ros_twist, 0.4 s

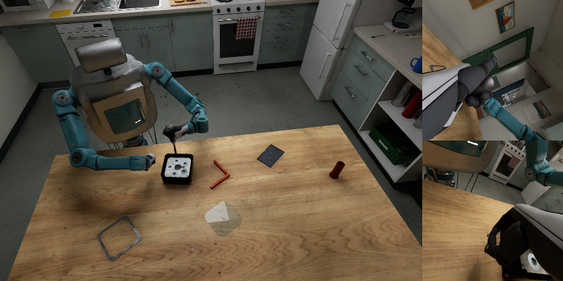R 439 -16 836, -14 -12 -98, -55 83 -2, 0, tips 17 41 105, 19 53 107, 6 45 63. L 452 90 1094, -62 -71 33, -73 67 9, 0, tips 65 -96 79, 21 -31 70, 5 -32 60. Base. Camera 1280 -121 1902, -57 34 -75, 53 84 -3

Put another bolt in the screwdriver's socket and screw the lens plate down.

right_twist: {linear: {x: 0.001, y: 0.000, z: 0.037}, angular: {x: 0.00, y: 0.00, z: 0.00}}
right_gripper: {position: 0.000}
right_thumb: {thumb_x: 0.000, thumb_y: 0.000, thumb_z: 0.000}
right_index: {index_x: 0.000, index_y: 0.000, index_z: 0.000}
right_middle: {middle_x: 0.000, middle_y: 0.000, middle_z: 0.000}
left_twist: {linear: {x: 0.000, y: 0.000, z: 0.000}, angular: {x: 0.00, y: 0.00, z: 0.00}}
left_gripper: {position: 0.000}
left_thumb: {thumb_x: 0.000, thumb_y: 0.000, thumb_z: 0.000}
left_index: {index_x: 0.000, index_y: 0.000, index_z: 0.000}
left_middle: {middle_x: 0.000, middle_y: 0.000, middle_z: 0.000}
cmd_vel: {linear: {x: 0.000, y: 0.000}, angular: {z: 0.000}}
